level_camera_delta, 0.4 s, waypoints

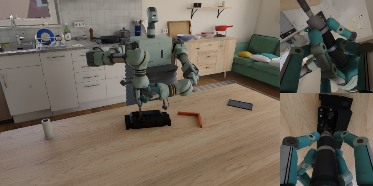R 0 474 948, 1 100 1, 26 -1 97, 33, tips 0 -24 147, 21 12 147, -21 12 147. L 2 439 957, -98 10 -16, 16 0 -99, 20, tips 0 29 145, 7 -10 142, -9 -9 143. Base. Camera 625, 0 41 91, 100 1 0

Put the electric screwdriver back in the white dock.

R500502500500500500476t500524488i471483482m529484482 L500502500500500500485t500471486i504520495m501520493 B500500500
